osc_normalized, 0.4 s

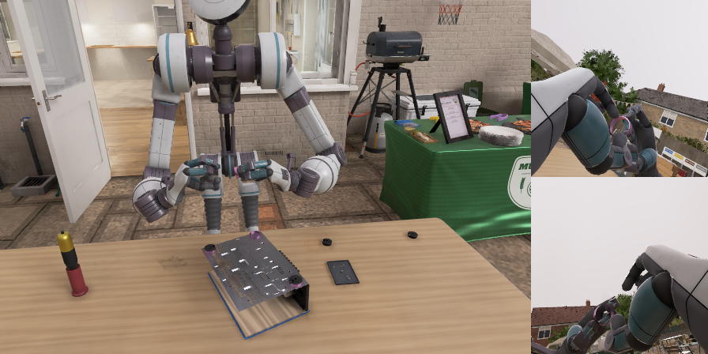R 532 -36 359, 0 100 0, 50 0 87, 29, tips 24 24 133, 25 92 135, 9 54 92. L 524 13 354, -5 -100 -4, -79 6 -61, 16, tips 24 -32 134, 26 -82 135, 9 -55 78. Base. Camera 1485 -25 782, -90 12 -42, 13 99 -1

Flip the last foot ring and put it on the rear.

[0.000, 0.000, 0.000, 0.000, 0.000, 0.000, 0.52, 0.000, 0.000, 0.000, 0.000, 0.000, 0.000, 0.000, 0.000, 0.000, -0.009, -0.073, 0.037, -0.051, -0.002, 0.052, 0.97, 0.000, 0.000, 0.000, 0.000, 0.000, 0.000, 0.000, 0.000, 0.000, 0.000, 0.000, 0.000]
